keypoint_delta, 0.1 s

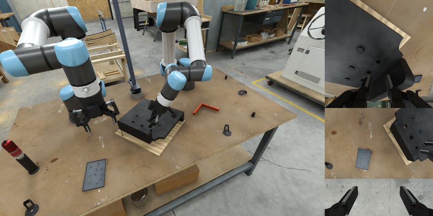R -247 414 429, 0 100 0, 91 0 41, 85. L -85 576 608, -48 88 2, -3 1 -100, 31. Camera 724, -3 63 78, 100 5 0

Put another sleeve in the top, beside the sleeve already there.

R500500500 L500495500499500500499500500
